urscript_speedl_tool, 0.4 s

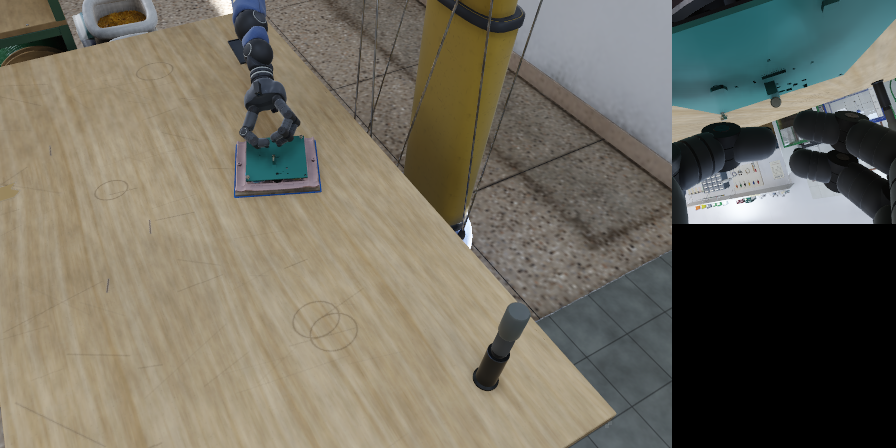R -152 853 1018, 17 41 -90, 94 -35 2, 10, tips 0 -17 159, 15 16 160, -15 15 160. Base. Camera 1696, 1 75 66, 100 -1 0

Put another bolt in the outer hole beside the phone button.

speedl(in_tool([0.022, -0.013, 0.016, 0.18, -0.18, 0.10]), a=5)
rq_move(238)
set_thumb([0.000, 0.000, 0.000])
set_index([0.000, 0.000, 0.000])
set_middle([0.000, 0.000, 0.000])
set_base([0.000, 0.000, 0.000])
